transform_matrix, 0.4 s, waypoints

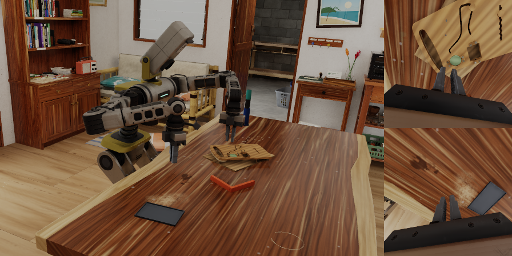R 351 -354 131, 1 -1 -100, 77 -64 1, 10. L 451 41 111, 1 -7 -100, 100 4 0, 14. Base. Camera 888 -1469 669, -37 88 -31, 91 41 6
right matrix: 0.641 0.768 0.007 0.351 0.768 -0.641 -0.009 -0.354 -0.002 0.011 -1.000 0.131; gripper: 0.010
left matrix: -0.038 0.999 0.007 0.451 0.997 0.038 -0.074 0.041 -0.074 0.004 -0.997 0.111; gripper: 0.014
base: 0.000 0.000 0.000

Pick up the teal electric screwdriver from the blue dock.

right matrix: 0.641 0.768 0.008 0.351 0.768 -0.641 -0.009 -0.354 -0.002 0.012 -1.000 0.136
left matrix: -0.037 0.999 0.005 0.451 0.997 0.037 -0.072 0.041 -0.073 0.002 -0.997 0.117
